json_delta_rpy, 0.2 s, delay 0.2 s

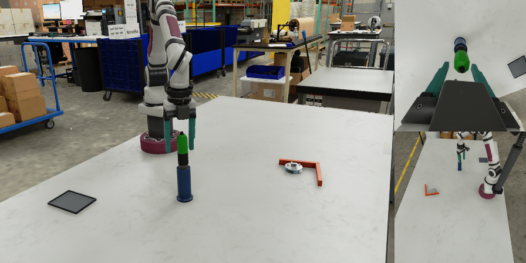R 275 -266 152, -7 3 -100, -65 -76 2, 56. Camera 748 -943 504, -49 80 -35, 86 51 -3

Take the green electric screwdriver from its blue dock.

{"arm": {"position": {"x": 4.2, "y": -3.4, "z": -5.3}}}
